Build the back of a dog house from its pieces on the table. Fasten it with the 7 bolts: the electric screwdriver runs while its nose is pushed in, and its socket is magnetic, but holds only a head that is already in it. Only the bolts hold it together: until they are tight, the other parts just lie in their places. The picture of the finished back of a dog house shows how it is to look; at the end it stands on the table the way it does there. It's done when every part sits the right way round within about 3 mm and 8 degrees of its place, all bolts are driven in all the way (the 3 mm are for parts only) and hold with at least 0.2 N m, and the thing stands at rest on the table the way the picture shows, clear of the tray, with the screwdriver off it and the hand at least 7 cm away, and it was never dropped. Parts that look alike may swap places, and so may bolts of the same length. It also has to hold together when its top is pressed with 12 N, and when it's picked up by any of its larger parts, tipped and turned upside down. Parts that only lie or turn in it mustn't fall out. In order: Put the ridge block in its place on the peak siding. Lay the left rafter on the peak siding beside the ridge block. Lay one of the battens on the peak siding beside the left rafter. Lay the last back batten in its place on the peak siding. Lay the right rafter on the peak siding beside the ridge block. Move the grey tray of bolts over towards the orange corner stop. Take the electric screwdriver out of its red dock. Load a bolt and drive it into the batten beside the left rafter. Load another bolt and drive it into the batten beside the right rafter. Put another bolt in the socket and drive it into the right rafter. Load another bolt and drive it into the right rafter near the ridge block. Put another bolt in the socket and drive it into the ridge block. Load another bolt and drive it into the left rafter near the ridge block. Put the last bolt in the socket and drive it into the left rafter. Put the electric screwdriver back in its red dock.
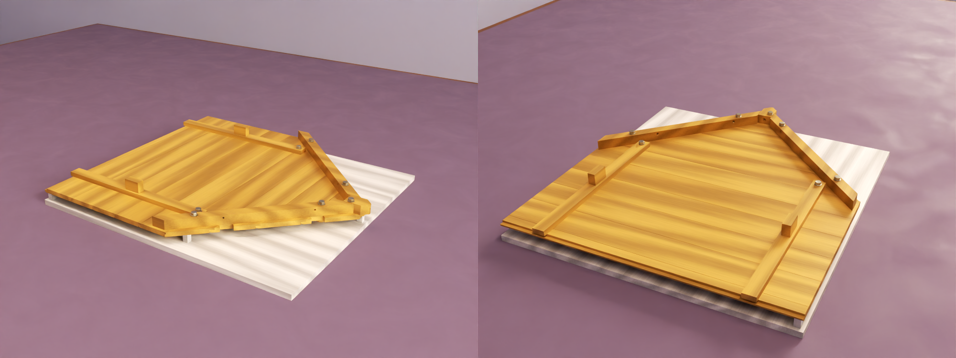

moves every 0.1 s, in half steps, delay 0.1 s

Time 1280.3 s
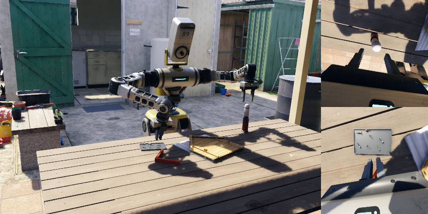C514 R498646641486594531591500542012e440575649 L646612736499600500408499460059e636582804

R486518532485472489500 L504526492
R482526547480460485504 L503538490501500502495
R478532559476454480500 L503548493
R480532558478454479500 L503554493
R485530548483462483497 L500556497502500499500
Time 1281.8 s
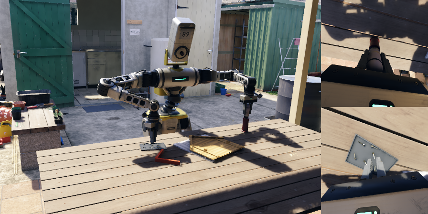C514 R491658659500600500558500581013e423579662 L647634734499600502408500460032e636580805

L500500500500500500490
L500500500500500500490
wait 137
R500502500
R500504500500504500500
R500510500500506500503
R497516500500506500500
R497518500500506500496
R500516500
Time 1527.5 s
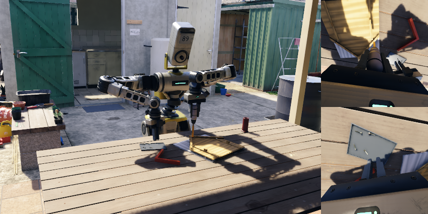C514 R494653652505600500566496575012e423576662 L546614645500600500408500460032e600559693

R478524493499466508500
R489516495498482504500
R496510498498494501500
R500506500500498500500
hold
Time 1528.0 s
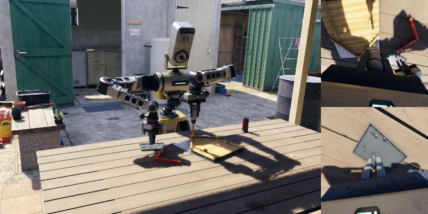C514 R490658650500600500548500588012e423578662 L546614645500600500408500460032e600559693

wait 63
R499502498
R499504498
R499510498
R500516497
R500518497
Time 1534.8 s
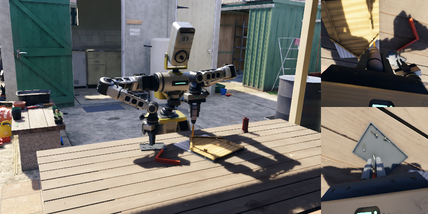C514 R490659650500600500548500588012e423578662 L546614645500600500408500460032e600559693

R500514500
R498512501
R498512501
R500510500
R503506500
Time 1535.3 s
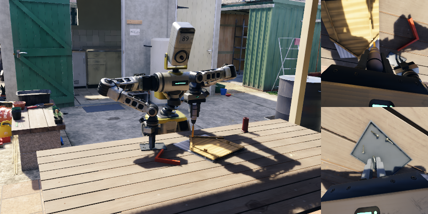C514 R489663650500600500547500588012e424579661 L546614645500600500408500460032e600559693

hold
R500502500
R500502500500500500488
hold
hold
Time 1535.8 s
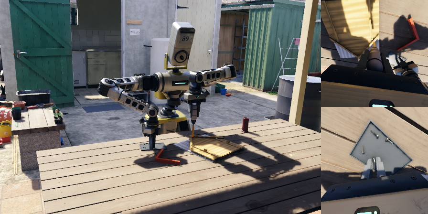C514 R490664650500600500548500588002e424579660 L546614645500600500408500460032e600559693

hold
hold
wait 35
R500500500 L498500501498500504500
R497494500 L495504503495500511500
R500484500501504502500 L490510507492500523500
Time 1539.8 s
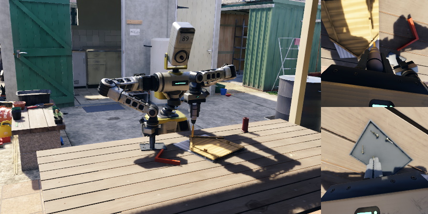C514 R490664650500600500548500588002e425579660 L546614645499600500408499460032e601559693

R503476500502512503500 L486518512484500536500
R503474498505522507500 L483526517479500547500
R505474497509536509500 L479526522476500556500
R508476494511548512500e525482480 L476524522478500555500
R511478495512554514500 L476522517482500547500e561562540
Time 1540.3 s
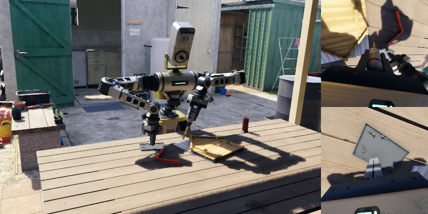C514 R490658649496600504562499578002e426578659 L542620649464592484416460464032e620569700

R512480496516558513500 L478522511487500534500
R514482495517560510500 L482520503492502520500
R517486496517560507500 L487518499495502511500
R519488496519560506500 L492512496
R521490495520560503500 L496508498
